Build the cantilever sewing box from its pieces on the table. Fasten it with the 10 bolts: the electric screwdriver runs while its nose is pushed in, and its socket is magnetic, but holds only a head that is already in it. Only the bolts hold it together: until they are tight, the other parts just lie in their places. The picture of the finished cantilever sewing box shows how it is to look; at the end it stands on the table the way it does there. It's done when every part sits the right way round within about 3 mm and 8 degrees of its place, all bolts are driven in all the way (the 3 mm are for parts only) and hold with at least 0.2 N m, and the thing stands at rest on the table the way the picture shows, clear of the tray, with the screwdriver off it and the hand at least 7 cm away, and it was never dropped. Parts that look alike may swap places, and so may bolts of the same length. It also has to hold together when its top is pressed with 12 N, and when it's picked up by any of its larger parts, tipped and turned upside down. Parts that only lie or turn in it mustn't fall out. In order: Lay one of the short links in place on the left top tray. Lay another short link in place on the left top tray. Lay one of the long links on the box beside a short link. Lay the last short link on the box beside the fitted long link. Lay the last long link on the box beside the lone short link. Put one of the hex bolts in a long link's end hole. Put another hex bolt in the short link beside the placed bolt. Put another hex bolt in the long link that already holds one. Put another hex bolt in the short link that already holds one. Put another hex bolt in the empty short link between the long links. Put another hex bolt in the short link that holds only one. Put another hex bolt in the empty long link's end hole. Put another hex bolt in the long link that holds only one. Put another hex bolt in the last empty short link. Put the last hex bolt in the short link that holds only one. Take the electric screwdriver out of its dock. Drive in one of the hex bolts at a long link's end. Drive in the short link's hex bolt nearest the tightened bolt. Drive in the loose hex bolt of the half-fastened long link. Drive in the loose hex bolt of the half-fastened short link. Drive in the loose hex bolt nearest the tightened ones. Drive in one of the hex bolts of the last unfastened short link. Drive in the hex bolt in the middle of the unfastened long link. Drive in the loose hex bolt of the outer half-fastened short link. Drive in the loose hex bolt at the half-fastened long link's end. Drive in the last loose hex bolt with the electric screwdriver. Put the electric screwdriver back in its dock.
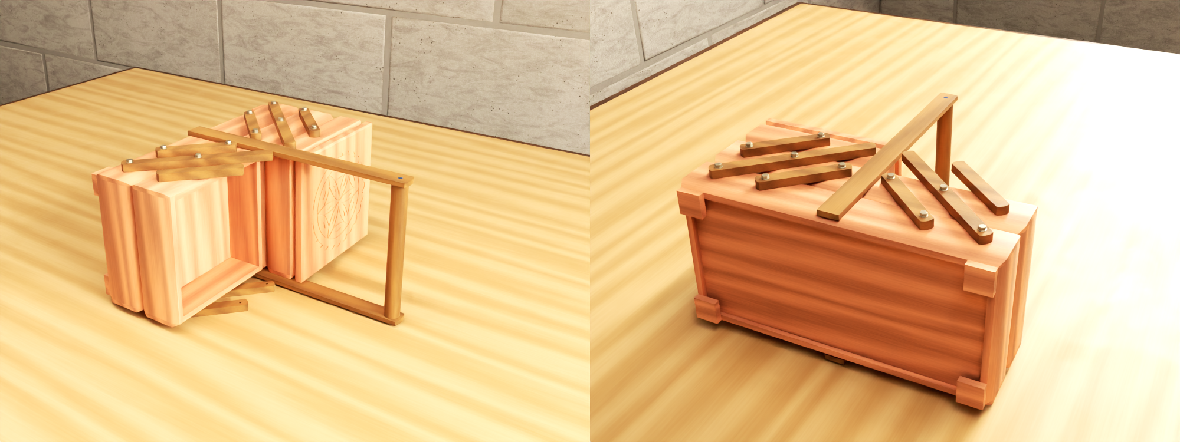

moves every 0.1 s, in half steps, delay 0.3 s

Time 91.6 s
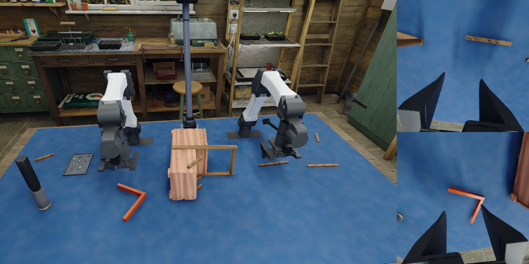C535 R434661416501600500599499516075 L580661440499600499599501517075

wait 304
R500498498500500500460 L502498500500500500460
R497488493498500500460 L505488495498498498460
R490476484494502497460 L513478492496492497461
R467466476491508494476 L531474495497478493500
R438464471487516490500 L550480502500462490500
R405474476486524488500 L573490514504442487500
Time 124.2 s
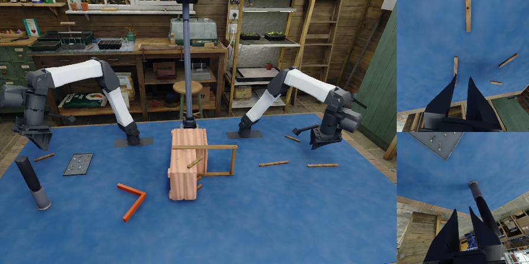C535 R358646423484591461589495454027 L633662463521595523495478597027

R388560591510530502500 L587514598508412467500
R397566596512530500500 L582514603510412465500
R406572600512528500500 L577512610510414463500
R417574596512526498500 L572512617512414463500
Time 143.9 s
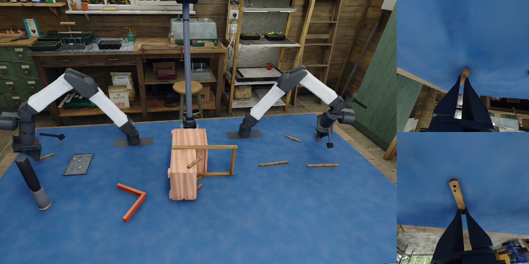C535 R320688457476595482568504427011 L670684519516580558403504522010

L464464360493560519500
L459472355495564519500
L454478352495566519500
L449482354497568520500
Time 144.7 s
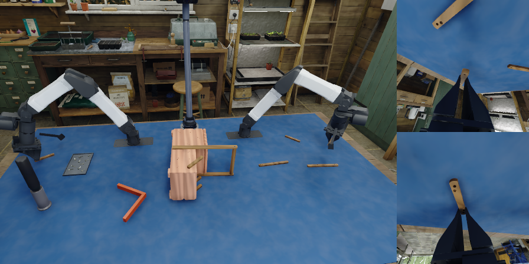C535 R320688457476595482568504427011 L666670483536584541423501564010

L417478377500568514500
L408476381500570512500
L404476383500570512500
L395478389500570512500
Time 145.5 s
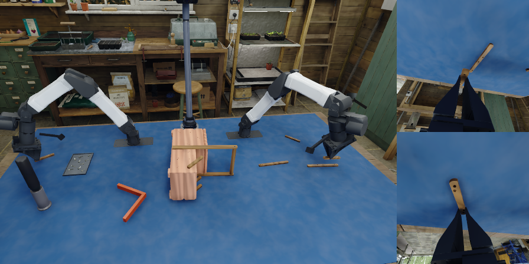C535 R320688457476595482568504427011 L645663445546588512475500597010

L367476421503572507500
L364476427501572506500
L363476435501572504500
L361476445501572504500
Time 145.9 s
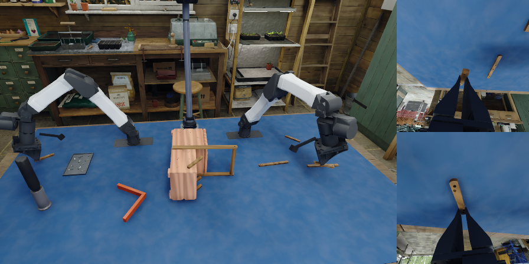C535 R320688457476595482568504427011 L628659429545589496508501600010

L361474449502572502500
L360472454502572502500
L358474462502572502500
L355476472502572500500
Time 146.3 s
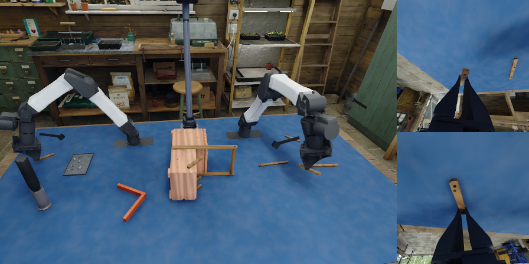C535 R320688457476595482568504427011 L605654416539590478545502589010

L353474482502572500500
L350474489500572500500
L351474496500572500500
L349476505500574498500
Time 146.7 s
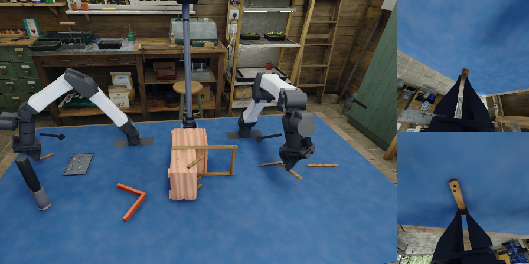C535 R320688457476595482568504427011 L587650409530589466570504572010

L350476512498574498500
L351476520498572498500
L352476524496572497500
L351472528494572497500
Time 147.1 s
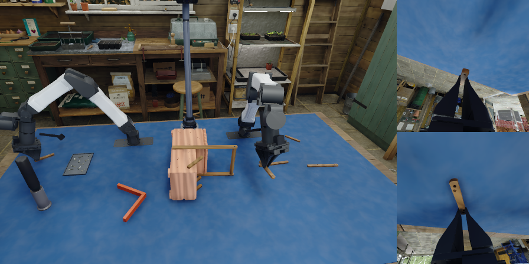C535 R320688458476595482568504427011 L564645406517588456590505544010

L354476537494572497500
L355476543492572497500
L356476547490572498500
L360470552486572500500
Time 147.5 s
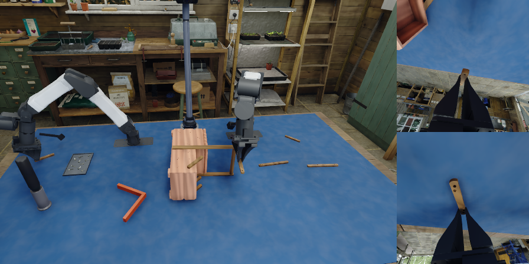C535 R320688458476595482568504427011 L538640409499586450600505506010

L361464554484572501500
L367468555481568503500
L380482553484562501500
L406498543486550502500
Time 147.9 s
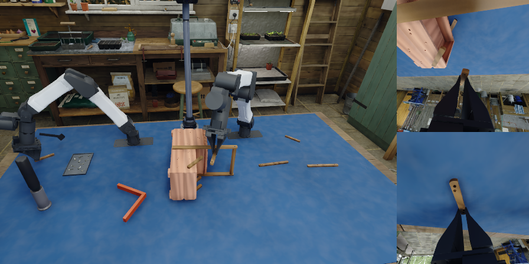C535 R320688458476595482568504427011 L516637416483585450596503472010

L437510526489534502500
L464514510
L480512499
L485508495
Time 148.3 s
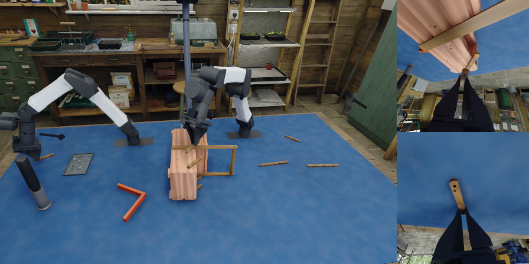C535 R320688458476595482568504427011 L498635425468582453583501444010

L487506496493504505500
L487504496
R498502500500500500500 L486502498
hold
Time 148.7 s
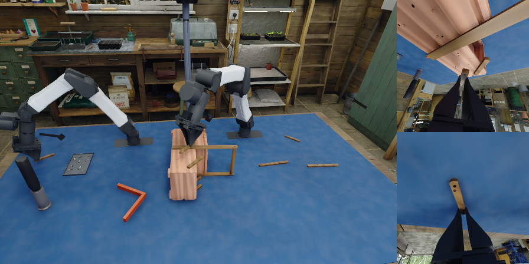C535 R320688458476595482568504427011 L494638428465582455579500438010

hold
hold
hold
hold
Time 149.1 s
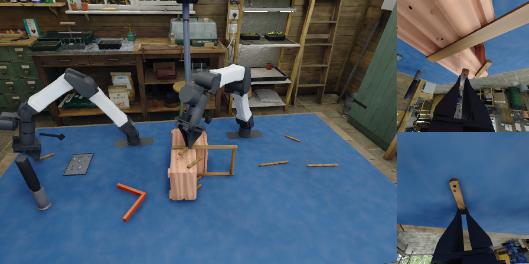C535 R320688458476595482568504427011 L493640428464581454578500437010

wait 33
L496494497
L494502499
L489510502
L485522506
L481530507
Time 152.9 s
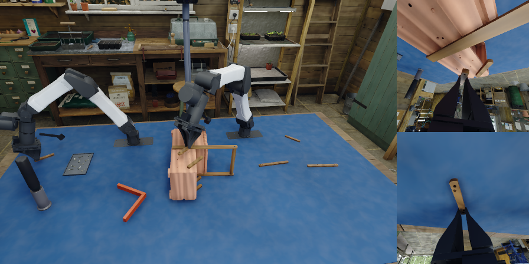C535 R320688458476595482568504427011 L492640428463581454578500437010

L481528505
L484516499
hold
L489494490
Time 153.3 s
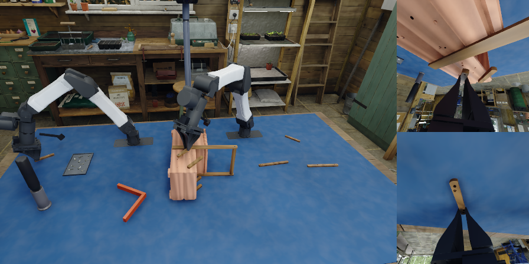C535 R320688458476595482568504427011 L491644430463582455577500436010

hold
hold
hold
hold
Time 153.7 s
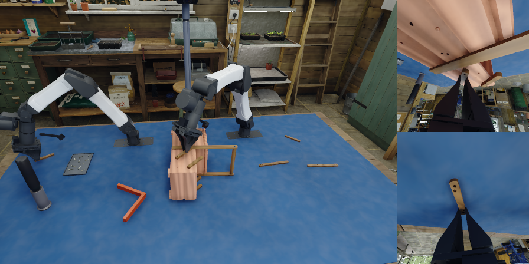C535 R320688458476595482568504427011 L490647431463581455577500436010

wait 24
L499494494
L501498492
L503500492
L501502492
L499500494
L499500494
L499500496
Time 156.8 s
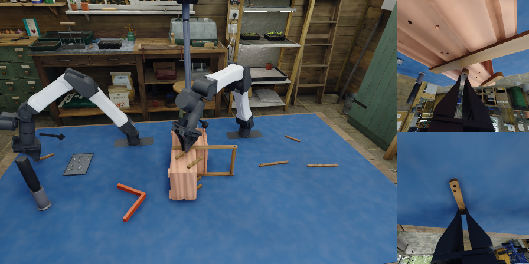C535 R320688458476595482568504427011 L490648430463581454577500436010

L499500496
hold
hold
hold
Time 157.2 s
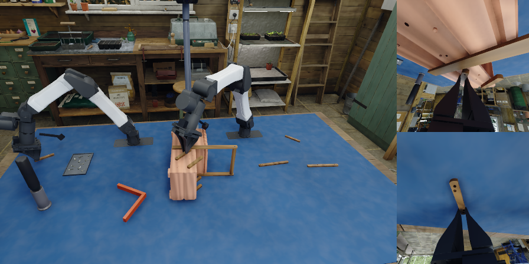C535 R320688458476595482568504427011 L490648430463581454577500437010

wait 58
L499498496498500500515
R500488500 L499498496498500500511
R502470498
R512446492496500497500 L499494496
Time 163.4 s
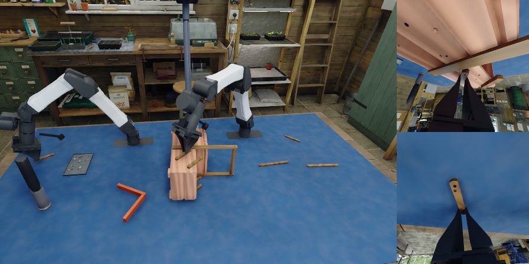C535 R320688458476595482568504427011 L490649430462580454577500437012

R529428483495500491500 L501492496
R560422469493500483500 L503486496
R595422455490498472500 L506480501
R628428448490498464500 L508470503500500498500
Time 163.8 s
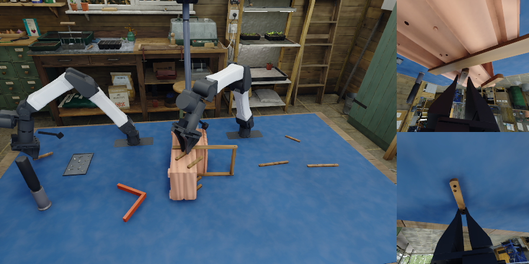C535 R319684457475595482568504427011 L490648430462580453577500437021

R647432445491500458500 L509460508500500498503
R654434449491502456500 L511456508
R652434450491504456500 L509458510503498494500
R650432452491506458500 L488458500494492497500
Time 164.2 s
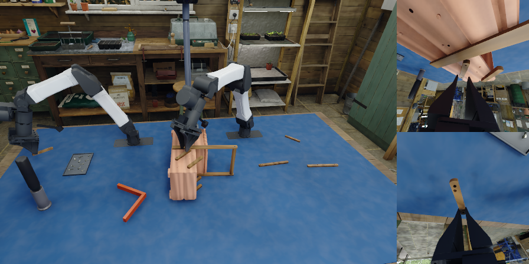C535 R327673451480595478570498428011 L489645429461579452577500437021

R646430451488508460500 L460460485481480503500
R644428451488510462500 L433460477466468511500
R644424451488512464500 L414456470454456521500
R642422451486514463500 L403448464444446533500
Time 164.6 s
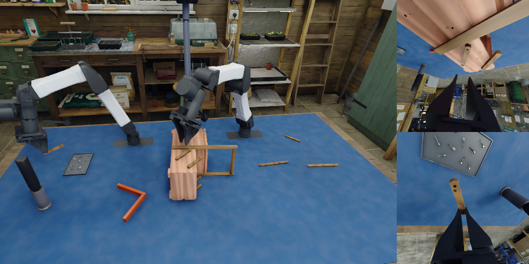C535 R349663441498596472569481430011 L488635428460576449578499437024

R642420451486516463500 L402440466440440545500
R640420452484516463500 L407428472440438557500
R640420452484518463500 L414418482440436567500
R640422452482518461500 L425414488446440570500
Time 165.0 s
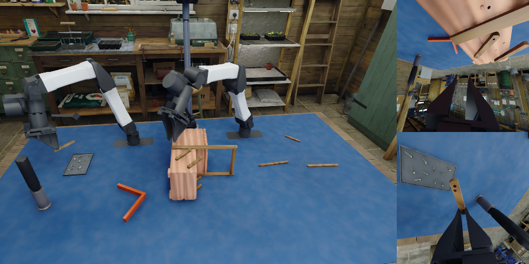C535 R368652433510593466564467431011 L476633429465565433586493449024

R638426450483518457500 L439416492452444571500
R638434450486518451500 L455426480459452564500
R642442449491518446500 L470444463469460554500
R646450449498518439500 L480462452477472539500
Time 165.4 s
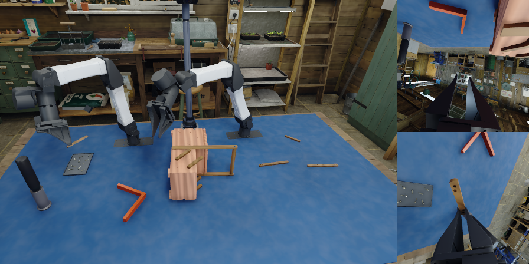C535 R387641426521588457556453431011 L462628430471540413595504471024

R651458448505518432500 L485480455486484524500
R653468448516516426500 L486486471
R653480446527516423500 L484490487
R650492450537514421500 L484494497495498505500
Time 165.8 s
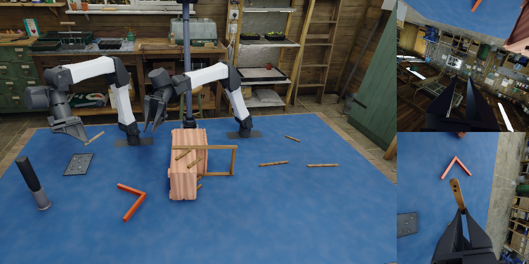C535 R407635420538580453540440431011 L457622426480522405596522485024

R643502457547514423500 L486496500
R627508466550512429500 L490496500
R611510476551510437500
R590510482545508449500
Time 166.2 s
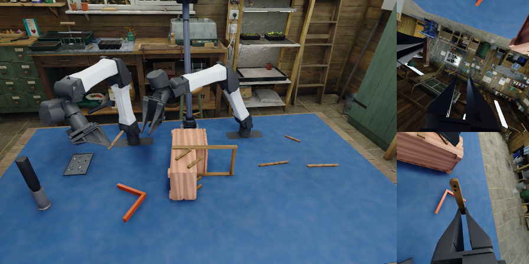C535 R430634414561569462518441421011 L455621424480519404596525485024

R571508485539506460500
R551502488529504470500
R532496489520504479500 L498498498
R517494493
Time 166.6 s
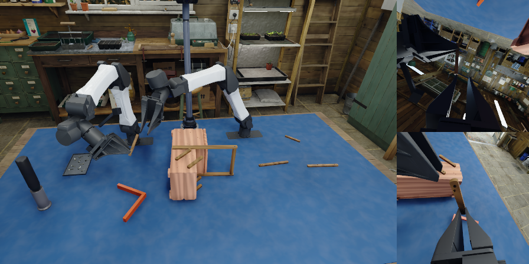C535 R447638412578558476501459409011 L454621424480518404596525485024

hold
hold
hold
hold
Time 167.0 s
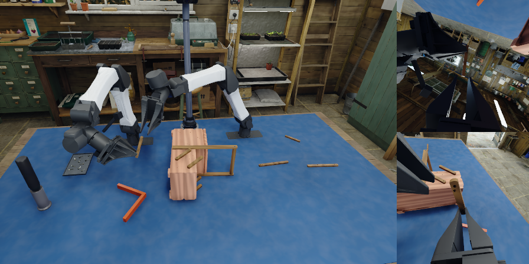C535 R451638411582553480497469405011 L454621424481518404596525486024

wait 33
L500502490500500502500
L499508480502500502500
L497512469503500505500
L492514460505502505500
L492514460507504505500
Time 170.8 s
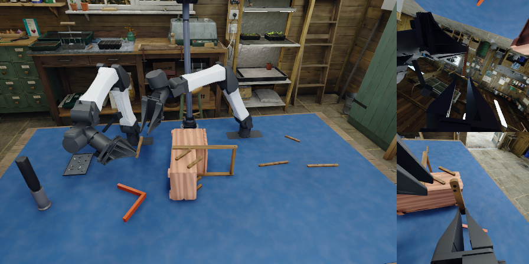C535 R452638410583552480496470405011 L454621424481518404596525486024

L492516464508504503500
L492518474508504503500
L491518482508504501500
L493516491
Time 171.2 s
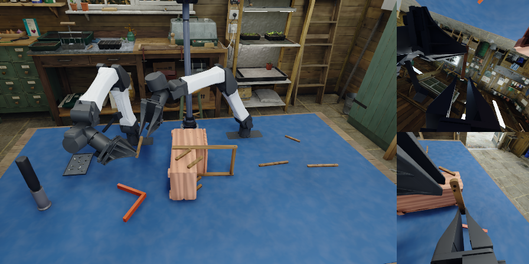C535 R452638410583552480496470405011 L455622419481518403595528487024

L495512495504502499476
L496512499504502499500
hold
hold
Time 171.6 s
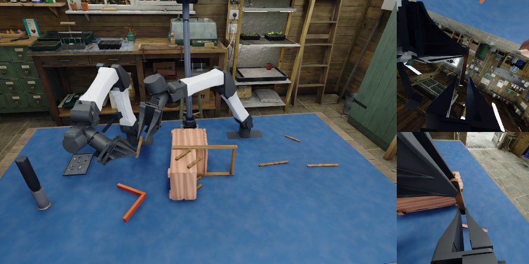C535 R452638410583552480496470405011 L454623415480520404595529486024

hold
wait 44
R502496500501500496515
hold
hold
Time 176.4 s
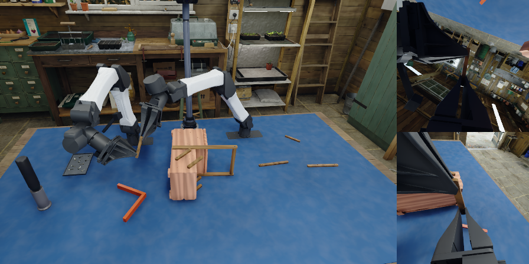C535 R452638410583552480496470405011 L454623414480521404595529486007

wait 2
R500496500
R498492502
R491488505
R483480507 L502506502503502496500
R470474511 L516502513500502488500
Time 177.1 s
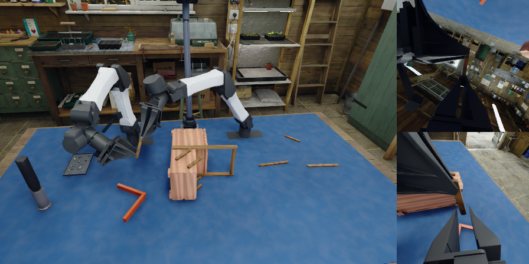C535 R451638410583552480496470405026 L453623414480521404595529486007

R465466516499496496505 L533500520500502476500
R478450523496494497500 L559502514499504457500
R497434530490488498497 L579502501500506441500
R516428537474478500500 L590512495501510423500
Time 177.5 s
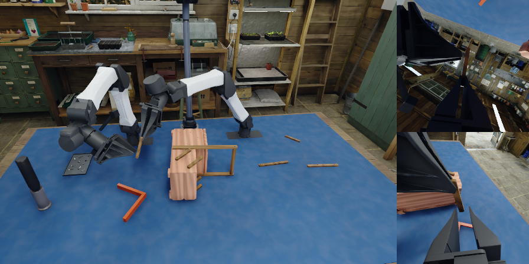C535 R448636410583552478495469405027 L454624415480522405595528486007

R527428545457470501500 L596520496503514411500
R534434552441462502500 L590520505504520403500
R536438553428458504500 L581518515506526400500
R536440551420454505500 L563512525506534400500
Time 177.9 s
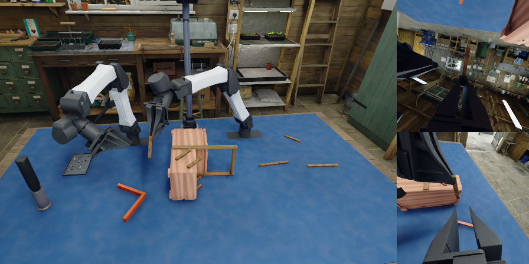C535 R446629412583552478498464407028 L462623416482524405598510484007

R537442549414454506500 L547508534506542402500
R537444547412454508500 L531506544506548404500
R537446547410454507500 L518502550504552405500
R537444545408454507500 L507502556503556407500
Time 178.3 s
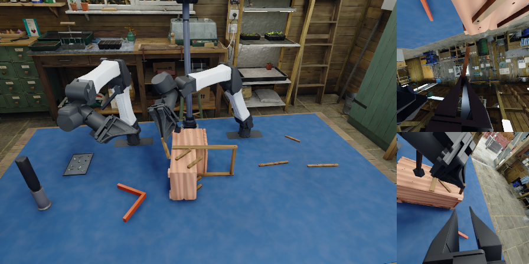C535 R452619419585548479518436425028 L474625417486533407590466474007

R538448543408454507500 L503502557503558409500
R538452541408454507500 L503504557505558412500
R539462535412454508500 L504508560504558414500
R542486525417450511500 L508516560506558414500
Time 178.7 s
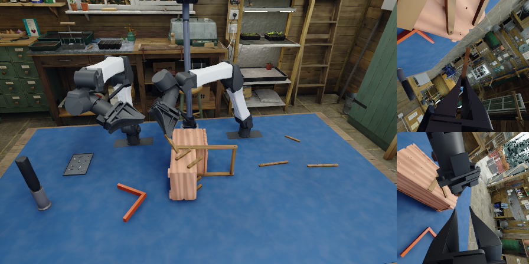C535 R457611426588543479533414462028 L476625423481541411562434457007

R547518512427444514500 L512522563508558412500
R551562498442440517500 L518526562508558412500
R555600489463438518500 L526528561508558412500
R550622490483442519500 L535532560511558411500
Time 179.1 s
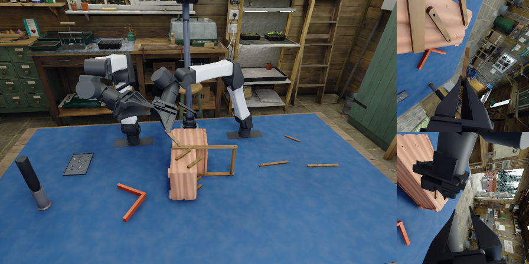C535 R464606432590540483541409506028 L475625432475550417521419445007

R547622500497452518500 L537532557512556415500
R540602515508464515500 L538532551511550421500
R536574526514478512500 L539530547512546429500
R528546529513488510500 L536526538510538439500
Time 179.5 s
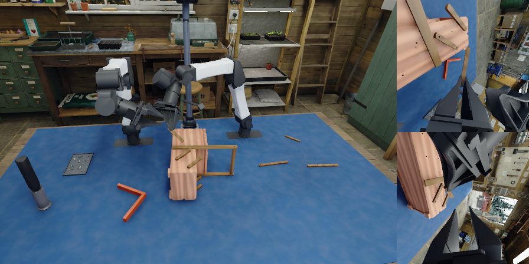C535 R473618430590544504541414532028 L478629440477562425476421443007

R522526526511496508500 L530520529510530451500
R520514515 L521512520508522465500
R517508509 L514508512506516477500
R516506503
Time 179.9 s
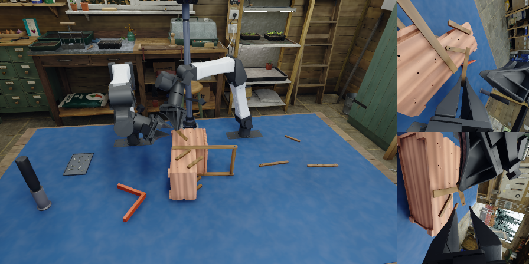C535 R479629434586548518541414532028 L482633446484571432443437448007

R512506500 L505502505
R508504499498502502500
hold
R503502496
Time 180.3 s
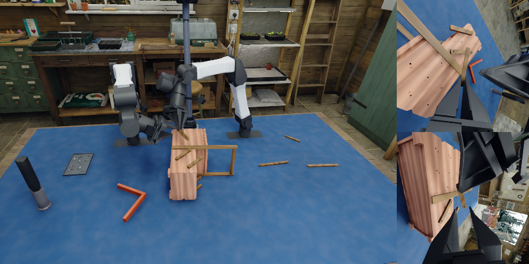C535 R481631436585548520542414530028 L484634448487574434433444450007

hold
hold
hold
hold
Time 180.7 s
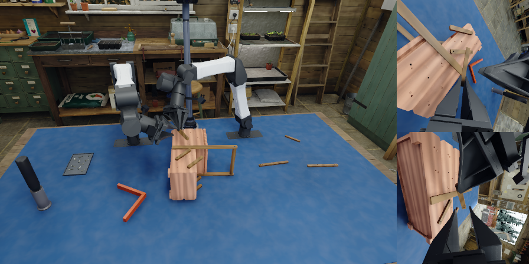C535 R482631437585548520542414530028 L484634448487575435432445451007

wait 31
R504506499
R514512498
R526518500499502504500
R537524498
R539522496
R536520494497506504500
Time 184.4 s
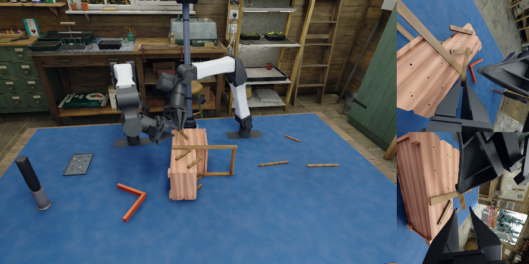C535 R483631437585548520541414530028 L484634448487575435432445451007

R530516491
R522512491
R516508490
hold
